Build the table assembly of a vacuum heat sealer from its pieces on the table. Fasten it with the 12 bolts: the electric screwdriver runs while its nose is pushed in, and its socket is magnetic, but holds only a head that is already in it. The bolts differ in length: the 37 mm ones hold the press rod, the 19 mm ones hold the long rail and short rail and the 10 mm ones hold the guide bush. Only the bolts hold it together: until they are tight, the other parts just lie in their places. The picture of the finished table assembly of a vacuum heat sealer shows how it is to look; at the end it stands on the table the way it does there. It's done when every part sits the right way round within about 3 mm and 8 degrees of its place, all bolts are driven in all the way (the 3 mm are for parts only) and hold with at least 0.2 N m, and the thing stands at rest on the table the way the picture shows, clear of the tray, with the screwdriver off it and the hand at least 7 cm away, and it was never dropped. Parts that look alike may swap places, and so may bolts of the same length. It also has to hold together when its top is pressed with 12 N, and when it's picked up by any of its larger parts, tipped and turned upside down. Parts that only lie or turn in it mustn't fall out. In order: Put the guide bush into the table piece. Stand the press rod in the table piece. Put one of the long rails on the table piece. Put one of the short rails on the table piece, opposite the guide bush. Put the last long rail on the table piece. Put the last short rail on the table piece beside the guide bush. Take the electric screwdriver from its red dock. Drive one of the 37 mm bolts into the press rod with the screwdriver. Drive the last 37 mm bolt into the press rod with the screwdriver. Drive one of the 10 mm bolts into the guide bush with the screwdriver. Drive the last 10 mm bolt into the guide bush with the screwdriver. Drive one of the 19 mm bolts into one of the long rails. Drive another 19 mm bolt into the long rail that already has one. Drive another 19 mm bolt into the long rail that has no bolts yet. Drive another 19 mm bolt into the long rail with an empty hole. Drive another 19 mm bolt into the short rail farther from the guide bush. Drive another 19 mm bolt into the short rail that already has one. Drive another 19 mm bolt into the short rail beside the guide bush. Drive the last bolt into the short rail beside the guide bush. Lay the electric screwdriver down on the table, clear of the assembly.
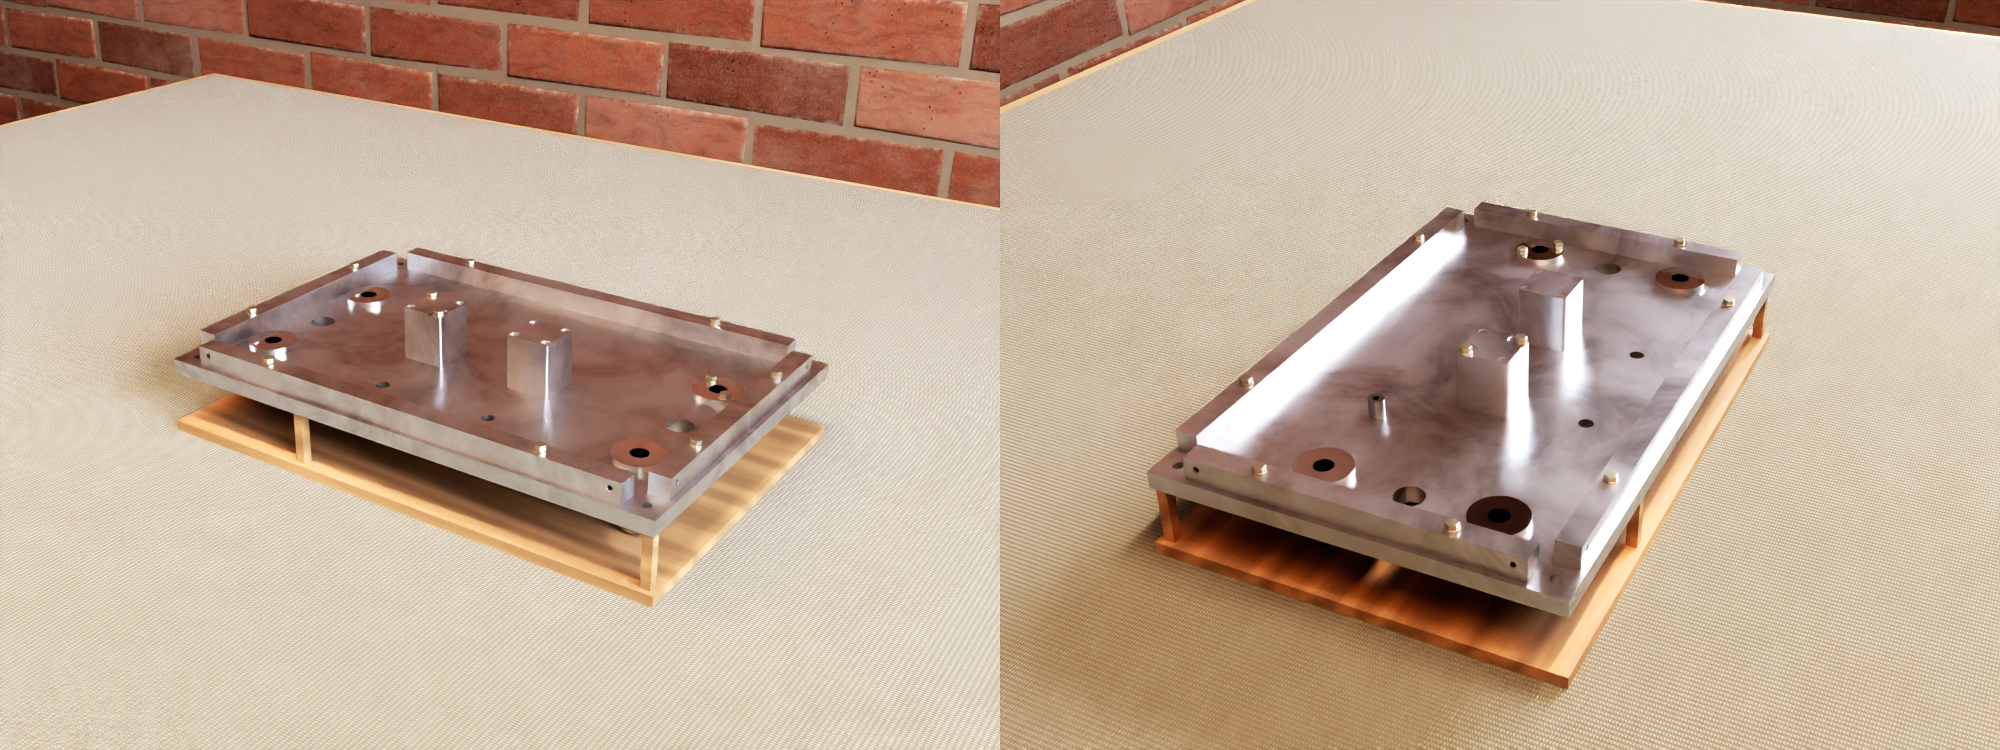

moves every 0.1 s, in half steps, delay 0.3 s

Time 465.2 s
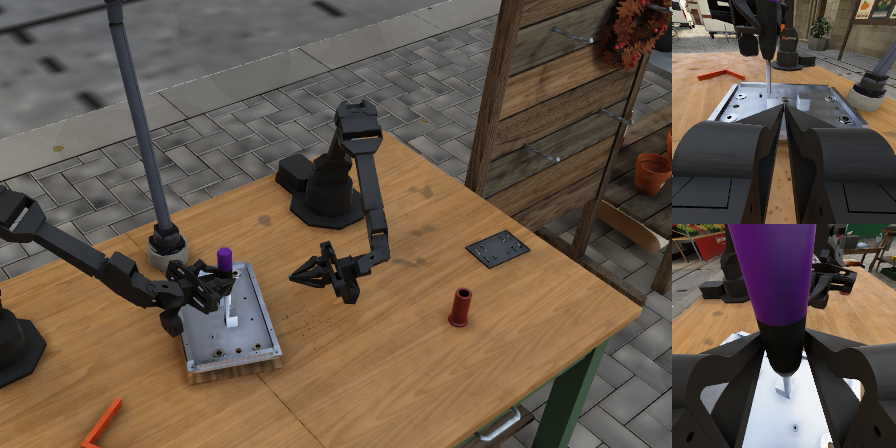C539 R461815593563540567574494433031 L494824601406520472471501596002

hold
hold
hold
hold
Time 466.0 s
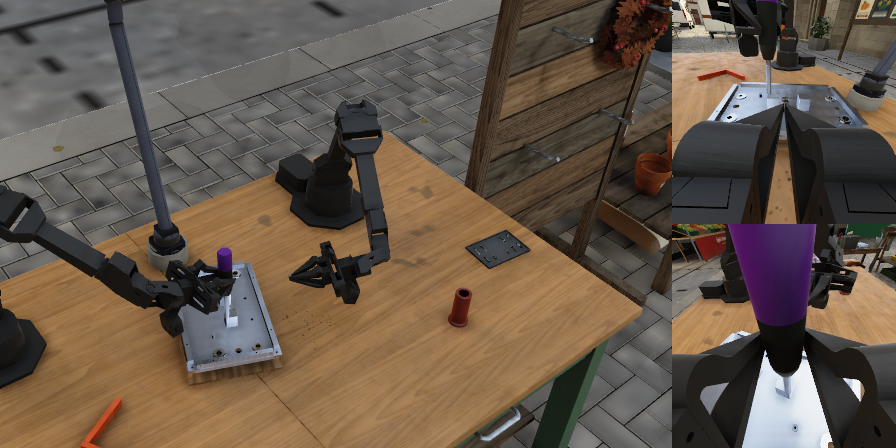C539 R461815593563540567574494433031 L494824601406520472471501596002

hold
hold
hold
hold
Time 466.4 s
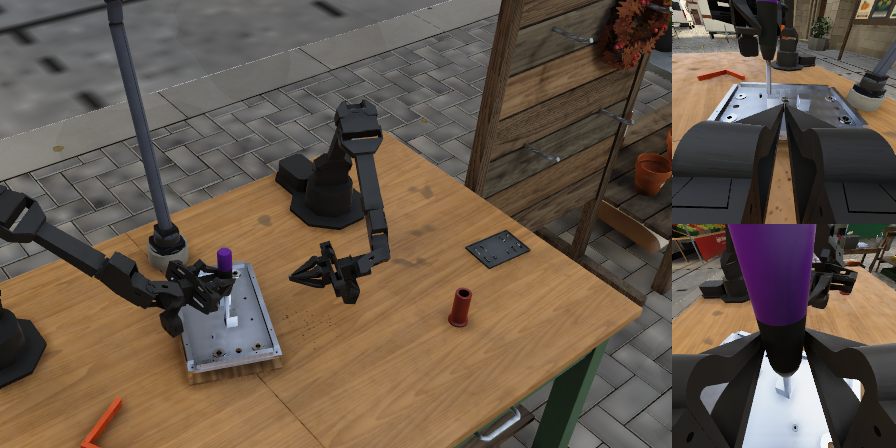C539 R461815593563540567574494433031 L494824601406520472471501596002

R497504495498500501500 L497482495498500501500
R502480492499500496500
R506462493500502492500
R506452493501502490500
R507446496501502488500
R507440496
R507430496
R507416496
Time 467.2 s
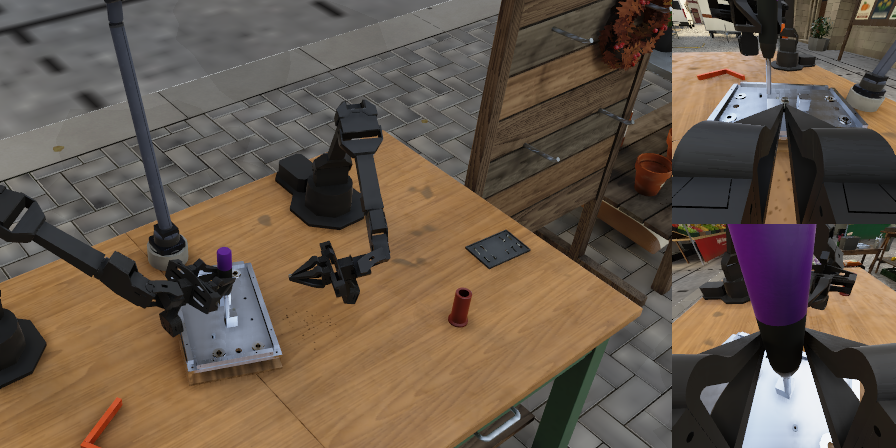C539 R461814593563540567574494433031 L494824601406520472471500596002

R505402495499504487500
R505398495
R505408495
hold
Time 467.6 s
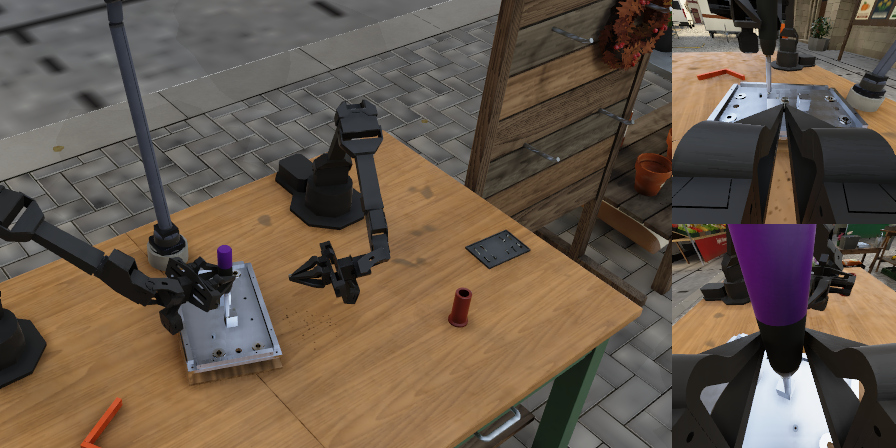C539 R461811592563540566574495433031 L494824601406520472471500596002

hold
hold
hold
hold
